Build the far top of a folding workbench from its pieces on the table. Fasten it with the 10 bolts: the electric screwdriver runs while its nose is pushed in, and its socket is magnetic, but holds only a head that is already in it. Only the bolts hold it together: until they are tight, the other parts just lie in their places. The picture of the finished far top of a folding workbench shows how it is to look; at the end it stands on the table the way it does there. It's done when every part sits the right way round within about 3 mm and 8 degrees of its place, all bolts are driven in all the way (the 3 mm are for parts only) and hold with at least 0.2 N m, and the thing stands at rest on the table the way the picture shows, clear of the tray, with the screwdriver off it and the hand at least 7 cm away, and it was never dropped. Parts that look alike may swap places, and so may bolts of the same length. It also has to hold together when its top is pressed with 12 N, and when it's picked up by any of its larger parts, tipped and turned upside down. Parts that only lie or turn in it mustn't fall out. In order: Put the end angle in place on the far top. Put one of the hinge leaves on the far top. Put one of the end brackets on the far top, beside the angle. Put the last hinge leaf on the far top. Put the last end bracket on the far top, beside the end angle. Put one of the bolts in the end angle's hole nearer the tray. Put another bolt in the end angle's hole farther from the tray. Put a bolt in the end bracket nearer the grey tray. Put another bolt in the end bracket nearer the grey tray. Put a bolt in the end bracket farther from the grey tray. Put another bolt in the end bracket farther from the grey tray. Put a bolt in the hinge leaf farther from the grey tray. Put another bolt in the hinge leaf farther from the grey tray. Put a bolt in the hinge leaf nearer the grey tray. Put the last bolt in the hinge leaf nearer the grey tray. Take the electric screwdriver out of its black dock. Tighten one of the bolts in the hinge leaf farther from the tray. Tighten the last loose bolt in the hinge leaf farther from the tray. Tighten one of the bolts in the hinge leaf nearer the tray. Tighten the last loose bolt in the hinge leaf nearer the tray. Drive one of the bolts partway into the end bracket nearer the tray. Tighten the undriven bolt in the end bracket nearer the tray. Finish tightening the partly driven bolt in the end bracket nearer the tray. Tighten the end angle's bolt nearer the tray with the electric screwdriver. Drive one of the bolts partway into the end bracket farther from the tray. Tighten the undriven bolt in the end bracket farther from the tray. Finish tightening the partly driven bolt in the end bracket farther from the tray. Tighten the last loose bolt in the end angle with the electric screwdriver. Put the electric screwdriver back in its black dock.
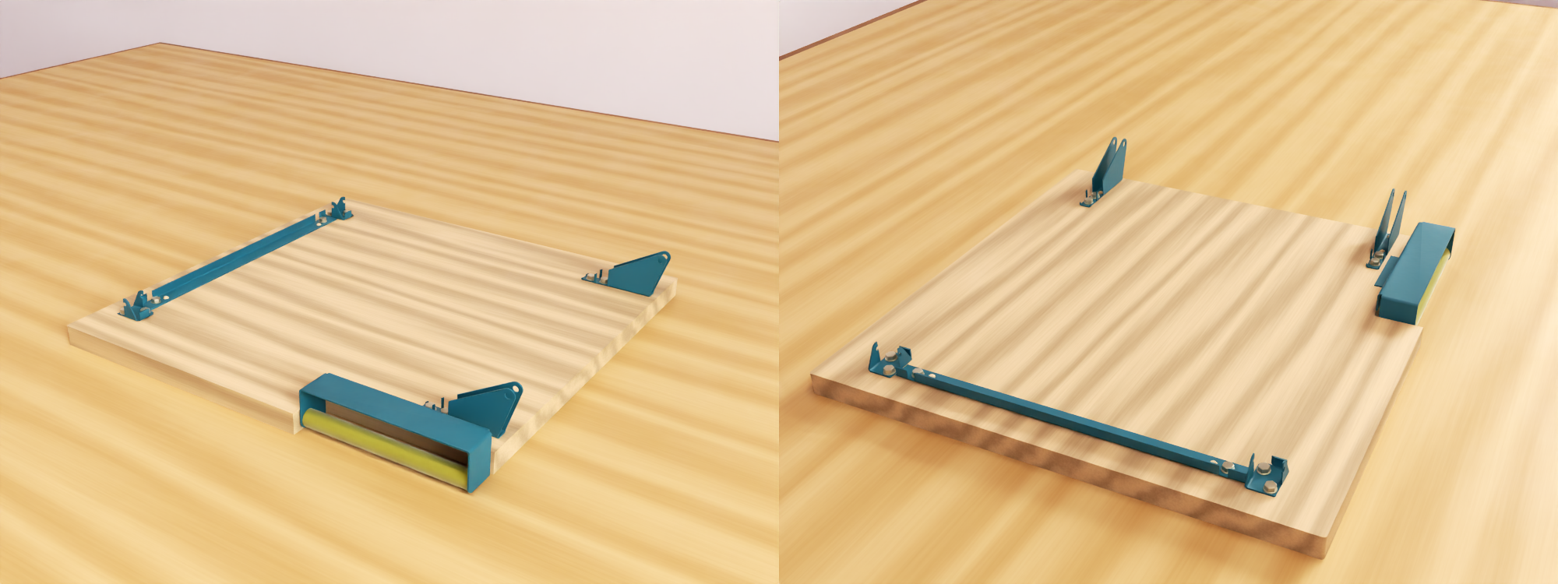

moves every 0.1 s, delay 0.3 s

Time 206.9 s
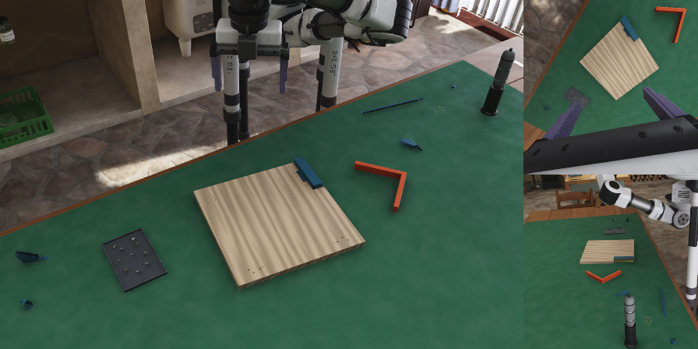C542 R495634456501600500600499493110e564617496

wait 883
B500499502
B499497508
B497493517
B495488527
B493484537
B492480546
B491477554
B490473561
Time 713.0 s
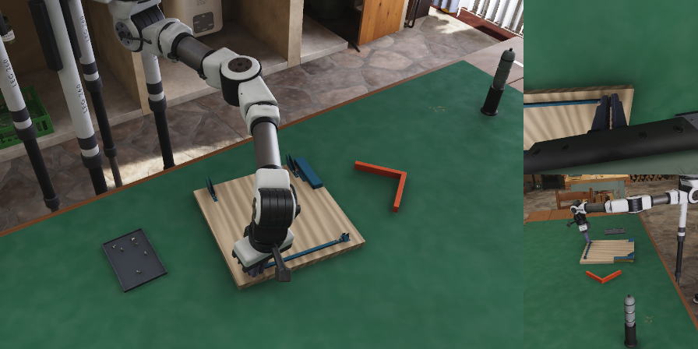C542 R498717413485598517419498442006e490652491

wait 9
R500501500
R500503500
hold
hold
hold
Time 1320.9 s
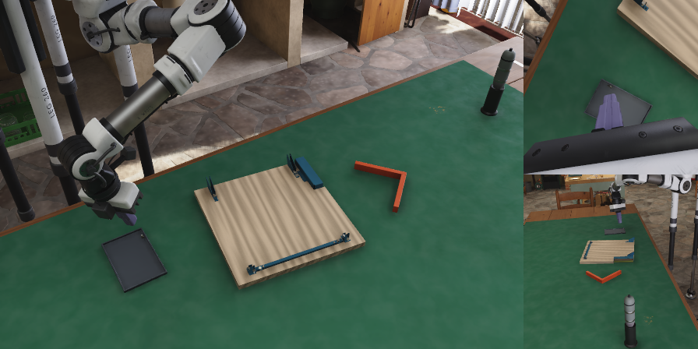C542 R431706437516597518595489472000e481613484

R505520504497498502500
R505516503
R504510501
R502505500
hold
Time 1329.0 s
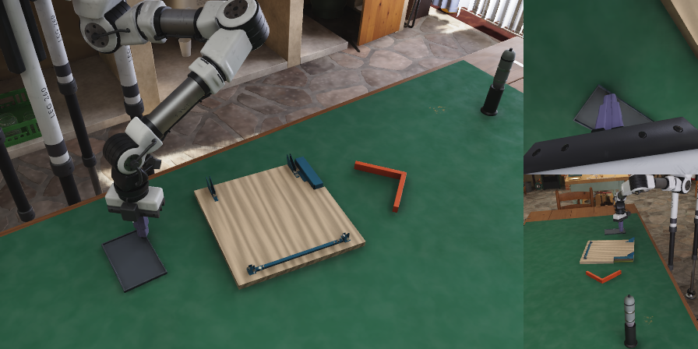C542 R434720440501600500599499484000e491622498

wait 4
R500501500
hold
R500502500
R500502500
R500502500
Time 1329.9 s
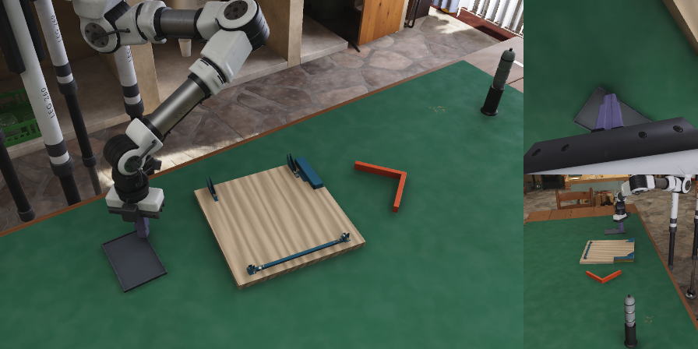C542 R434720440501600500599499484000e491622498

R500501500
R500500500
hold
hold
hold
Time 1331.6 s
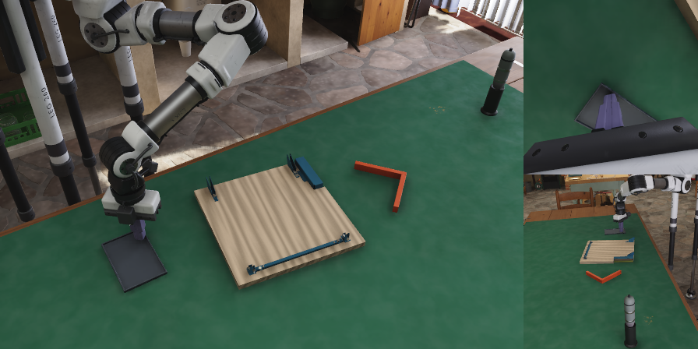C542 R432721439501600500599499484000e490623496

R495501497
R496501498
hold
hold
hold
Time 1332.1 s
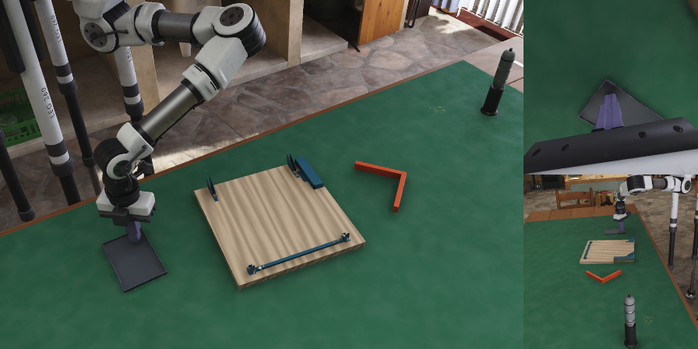C542 R430721438501600500599499484000e489623494

hold
R501500500
R501498500
R502495500500500500528
R503492499
R504491499
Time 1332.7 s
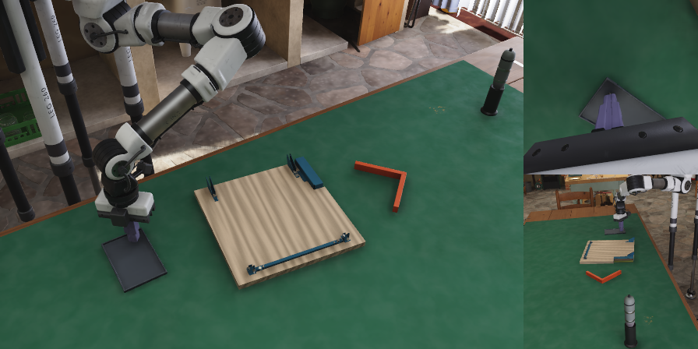C542 R429721438501600500599499484000e489624493

R504492498499499501500
R503495499
hold
hold
hold
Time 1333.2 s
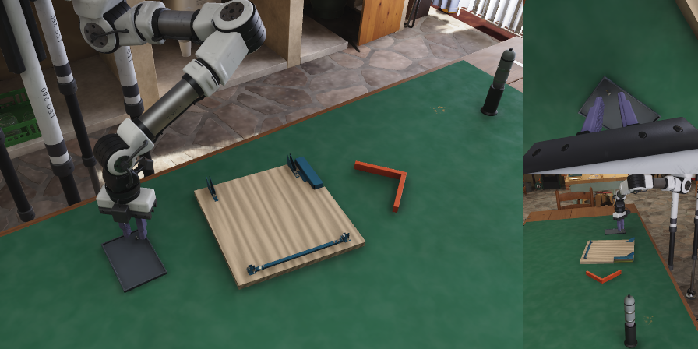C542 R431718438501600500599499485028e490622495

R500500500
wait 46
R500499500500500500489
R500495499
R500490498
R501484498503499501500
R501479498506498502500
R501479498512495503500
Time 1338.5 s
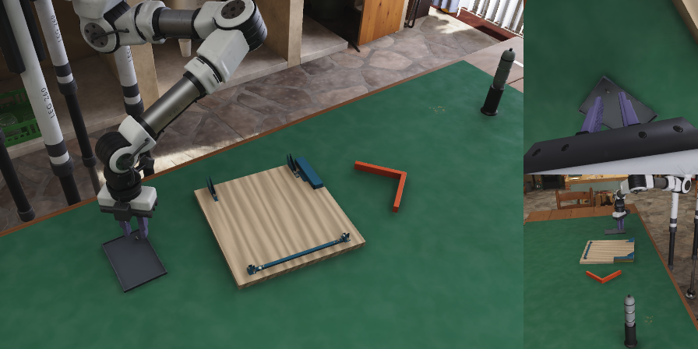C542 R431717438500600499599500485026e490621496

R500482499517493504500
R500488500524490505500
R499494502528489506500
R498497503531488505500
R498497503532488503500
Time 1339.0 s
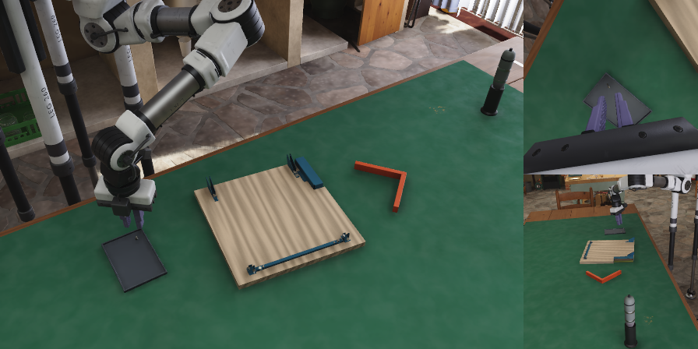C542 R432707437496599514600505492017e488618494

R498496502532489502500
R499496502532490501500
R500499501529492500500
R500503500525494499500
R500512499519496499500
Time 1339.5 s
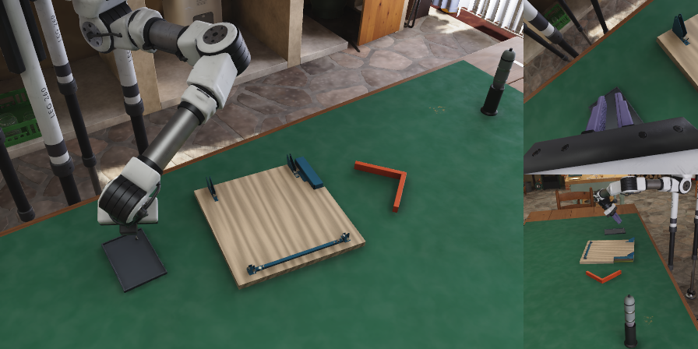C542 R431705438482578560598510517017e481628479

R501520498513497499500e483524484
R501525497507499500500
R501525497
R500522498
R501514498
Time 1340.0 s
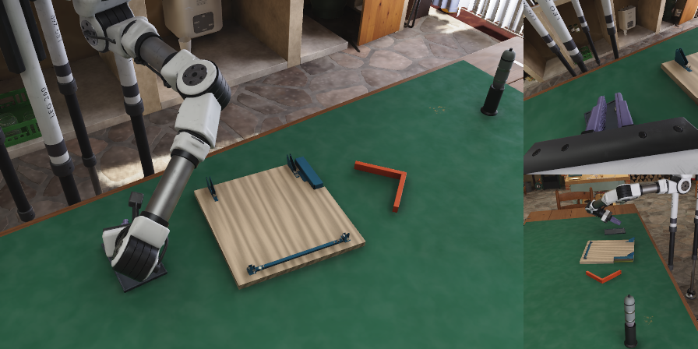C542 R431708438474549583596500530017e471642467

R500508499
hold
hold
hold
hold
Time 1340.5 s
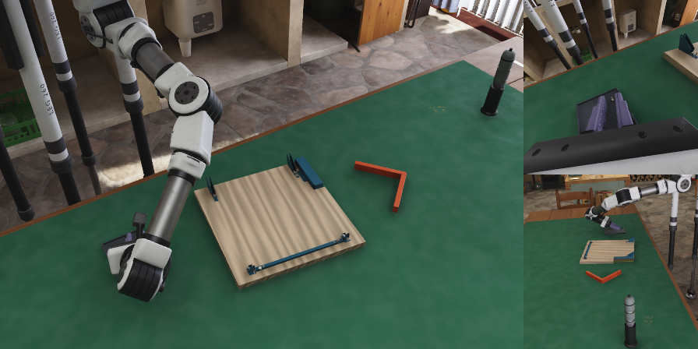C542 R431717437474547585596499530017e467649465

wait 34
R500500500500500500497
R500501502500500500507
R499502503500501500500
R498503506500503500500
R497504507500504500500
R498505507500503500500
R499505504
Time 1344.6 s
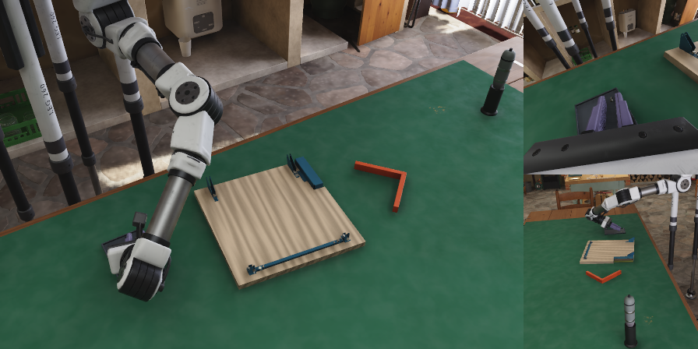C542 R431718437475547585596500529014e468649465

R499505502
R500504500
hold
R500501500
hold
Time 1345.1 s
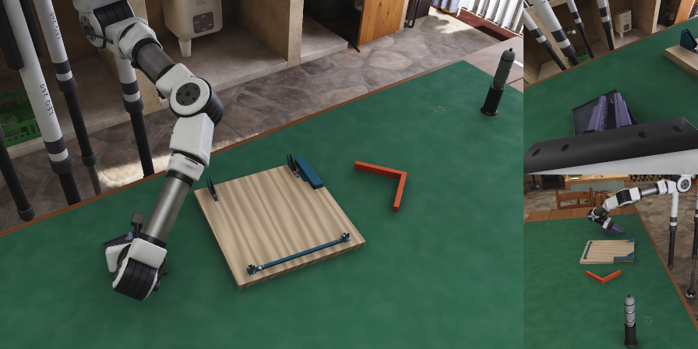C542 R430720440478547585597500525014e468650465

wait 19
R499499500
hold
hold
hold
hold
hold
hold
hold
hold
hold
hold
R500500500500500500497
hold
hold
R500500500500500500497
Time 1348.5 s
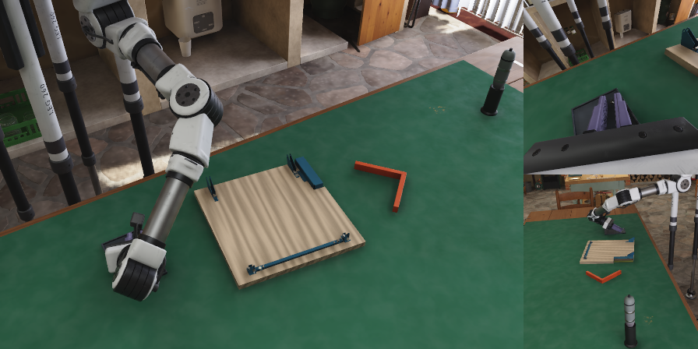C542 R430720440478547585597500525014e468650465

hold
R500500500500500500497
hold
hold
hold
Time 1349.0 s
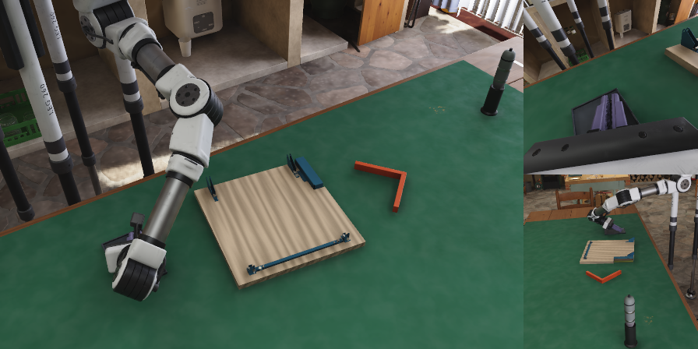C542 R430720440478547585597500525005e468650465

hold
R500500500500500500508
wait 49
R500498500
R501493500
R502485501
R503478502499500499500
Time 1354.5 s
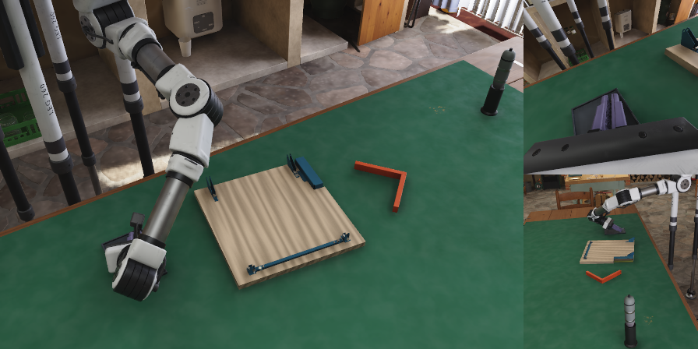C542 R430720440478547585597500525005e468650465

R503474503496499497500
R505474502491496494500e518467515
R505480500483493489500
R505488498476489485500
R504497497472485482500
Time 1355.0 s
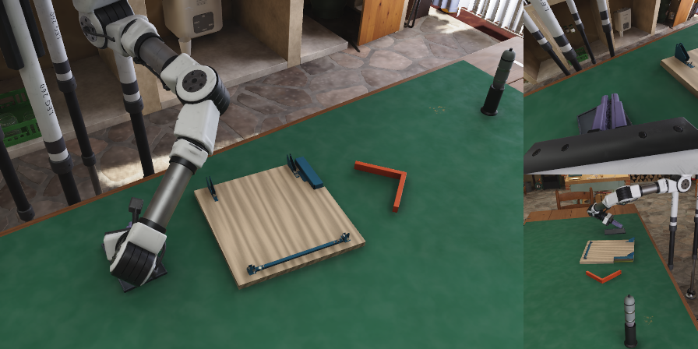C542 R431711441479551583596498526005e471644468

R504501495471481482500e521455538
R503503495472479483500
R503502495475478484500
R503500495479478486500e507471526
R504501497483478488500e509487523
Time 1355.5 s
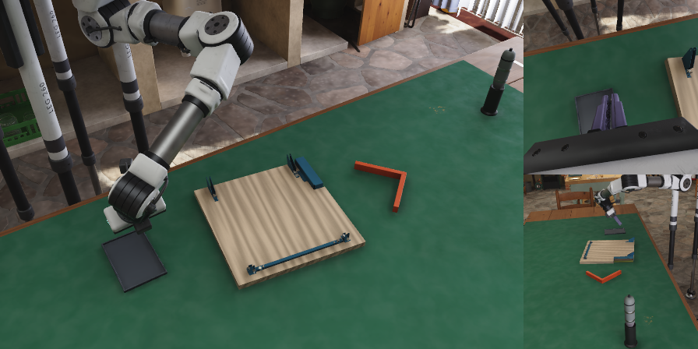C542 R433708439483586547585489552005e483622482

R504502498487477491500
R504501499489477492500e507498516
R503500499492477494500e506501513
R503500500494477495500
R503500500497477497500e503501507
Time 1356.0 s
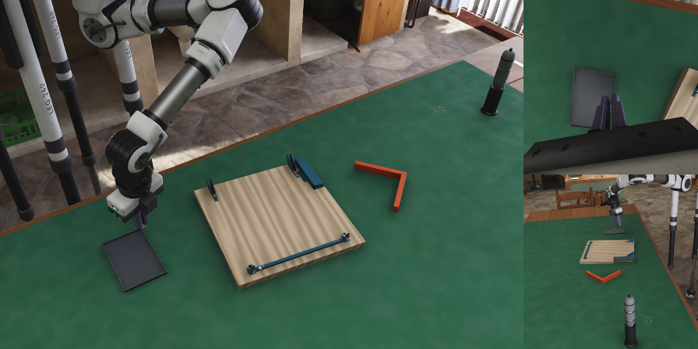C542 R435708438492599512555494583005e487610495

R503500501498477498500e506510508
R503500501499477499500
R502500501499477501500
R501500502499477503500
R501500502499477504500
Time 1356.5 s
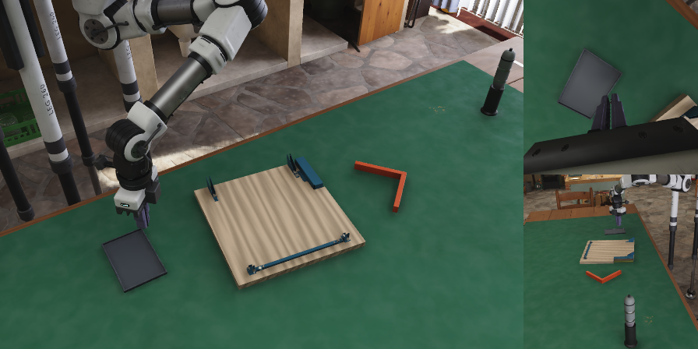C542 R437708438496600502518499598005e490612501

R501500501498477506500
R500500499496477508500
R500500499494477510500
R500499499492477512500
R500498498490477514500
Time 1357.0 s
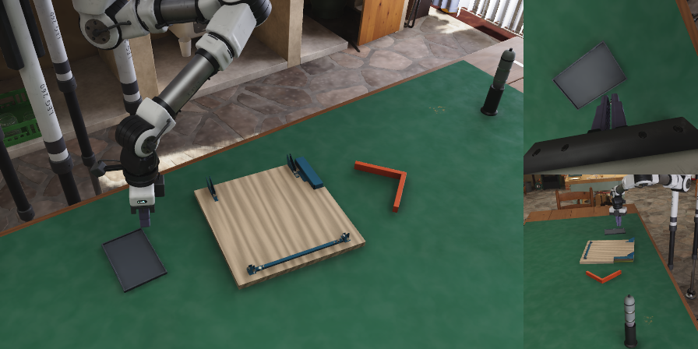C542 R437708438490599497477501597005e492612505

R499498497487478517500
R499497497484478520500
R499497497482479522500
R499496496482481522500
R499496496483485520500
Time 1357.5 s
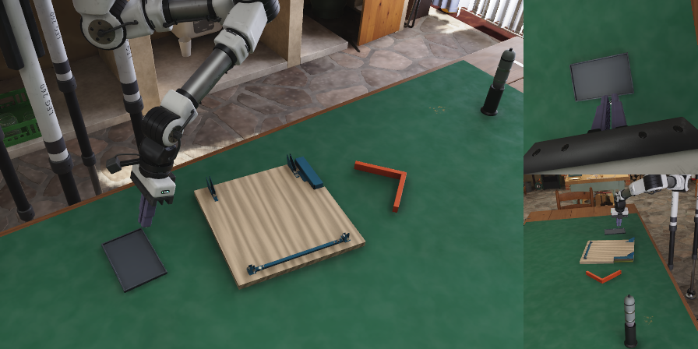C542 R437708437472592473440505580005e497618522

R500496497487490515500
R500498498491493510500
R500499499495497505500
R500500500498499502500
hold
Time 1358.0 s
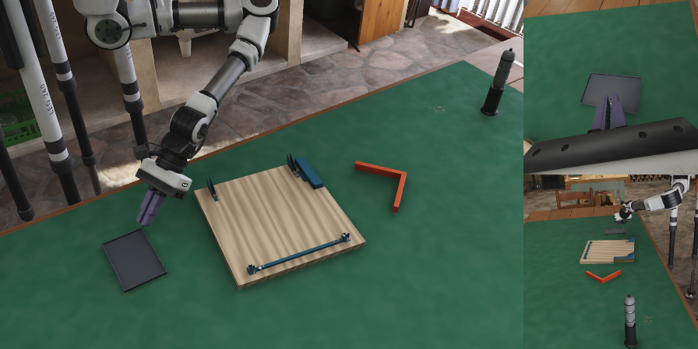C542 R437706436457568441420501560005e499638547

hold
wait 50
R500498500501500500500
R501497502502499500500
R505496505506497501500
R510496509511494502500
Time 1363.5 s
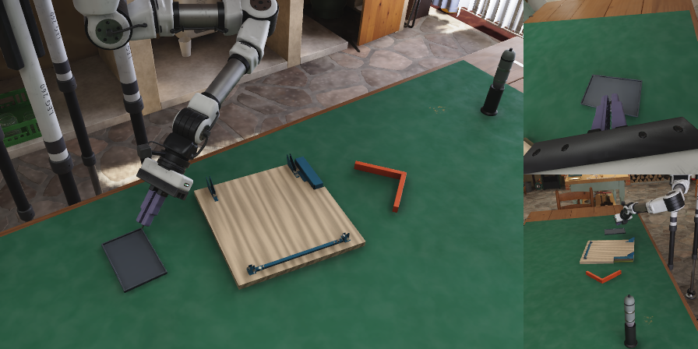C542 R436706435456565438419500558005e499641550

R516498514518491502500
R520500519523488502500
R523502522527485501500
R525503524529483500500
R526503524529482499500
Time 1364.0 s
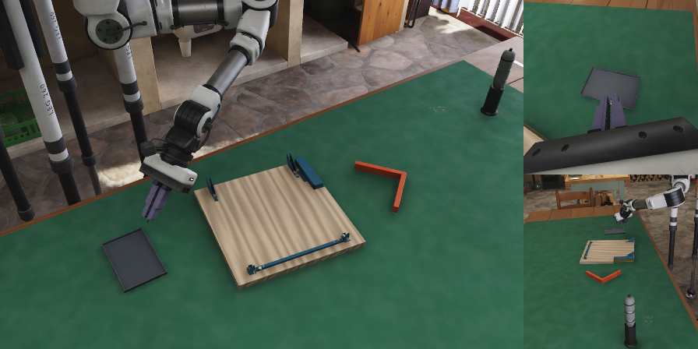C542 R440704439459573445414490551005e499634550

R527503525528481498500
R526503525528480496500
R526503525527479494500e497480481
R526502524526479492500e499492484
R526503525524480491500e501503487
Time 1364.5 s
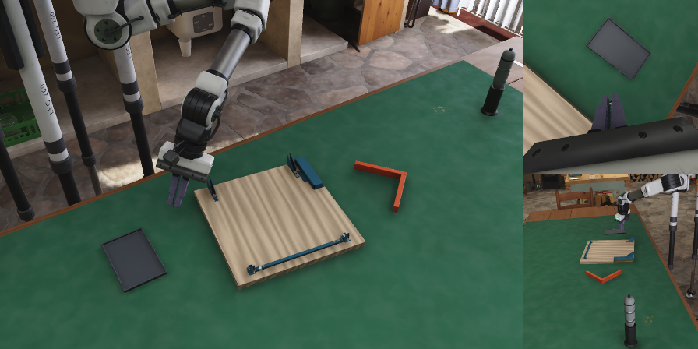C542 R453705451471593475404474513005e497616544

R525506523521483491500
R522510520516486492500
R518513516511490494500
R514514512507494496500
R509512508
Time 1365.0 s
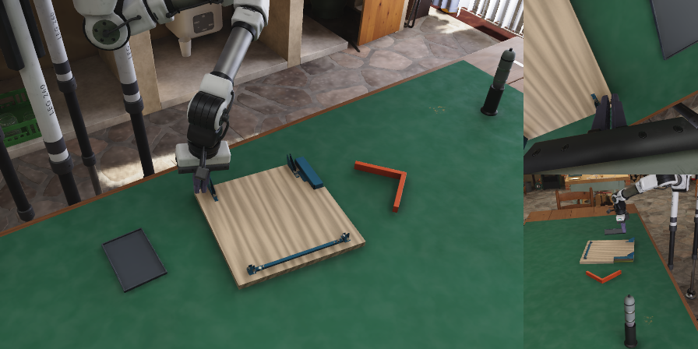C542 R466707463487599510405490470005e496611537

R505509505
hold
hold
hold
hold
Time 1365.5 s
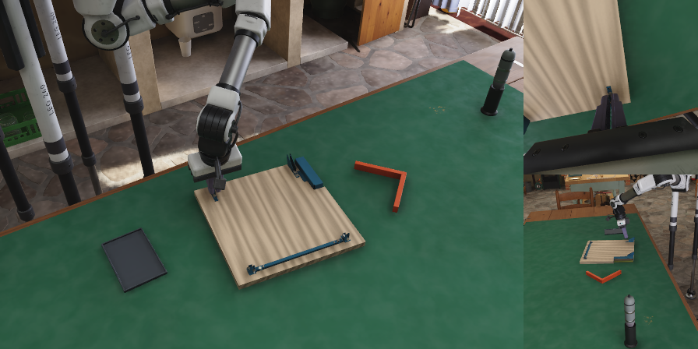C542 R472713469491598520408500460005e496611534

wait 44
R501502498
R502505495
R503508494
R503509494
R501508496
R500506498
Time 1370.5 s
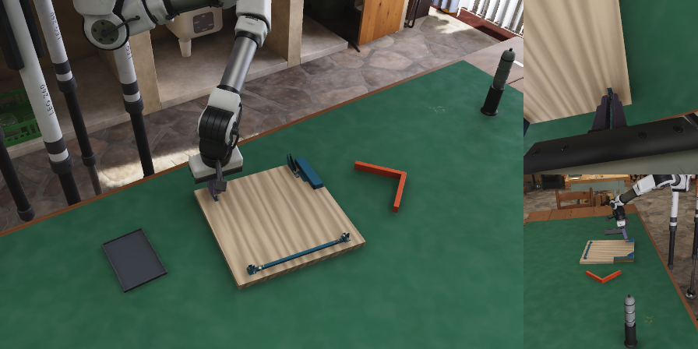C542 R473714468491598520408500460005e497612533

R500503500
hold
hold
hold
hold
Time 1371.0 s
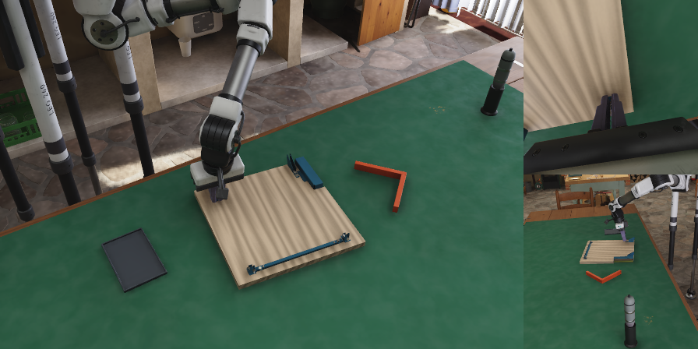C542 R474717467491598520408500460005e497615531

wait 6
R500501500
R500503500
R500503500
hold
hold
hold
hold
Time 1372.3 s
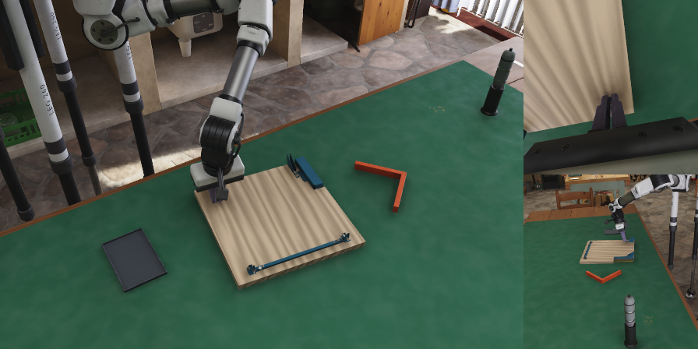C542 R473718467491598520408500460005e497615531

hold
hold
hold
hold
hold
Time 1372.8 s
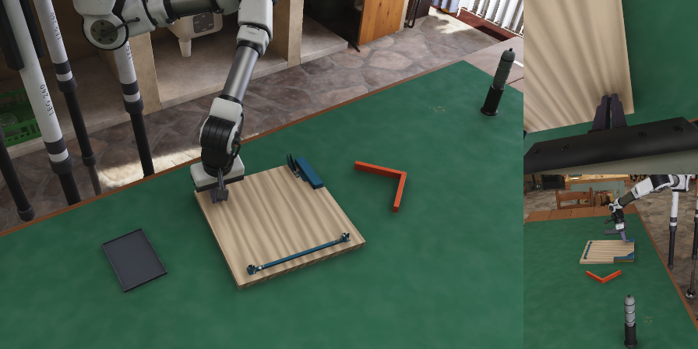C542 R474718467491598520408500460005e497615531

hold
hold
R500501500
R500503500
hold
hold
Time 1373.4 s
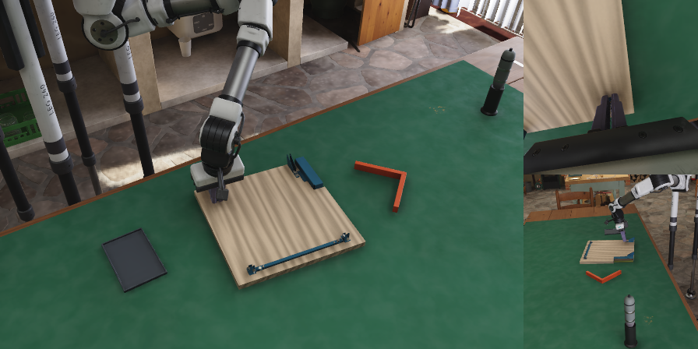C542 R474718467491598520408500460005e497615531

hold
hold
R500500500500500500514
R500500500500500500505
hold
hold
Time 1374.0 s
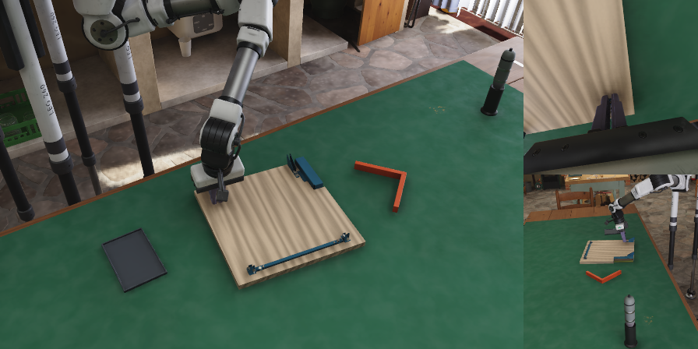C542 R474719467491598520408500460005e497616531

hold
R500500500500500500497
hold
hold
R500500500500500500497
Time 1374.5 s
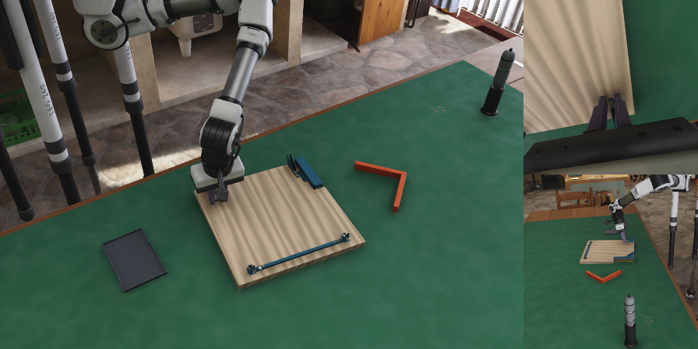C542 R474719467491598520408500460010e497616531

hold
hold
hold
R500500500500500500497
hold
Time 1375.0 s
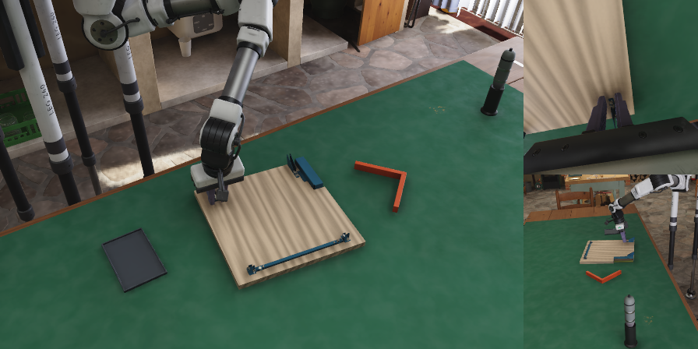C542 R474719467491598520408500460016e497616531

hold
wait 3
R500497500
R500491501
R499486503
R498484504
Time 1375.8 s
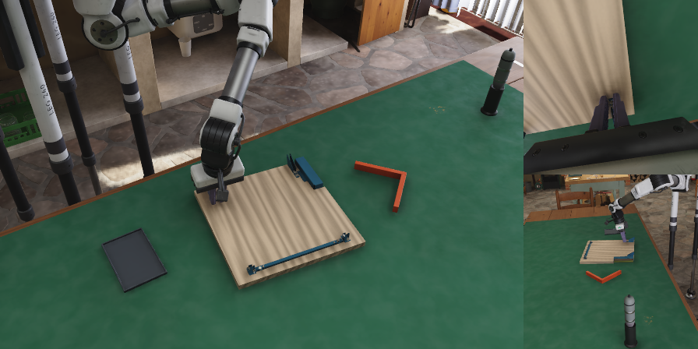C542 R474719467491598520408500460010e497616531

R498488504
R499494502
hold
R500500500
hold
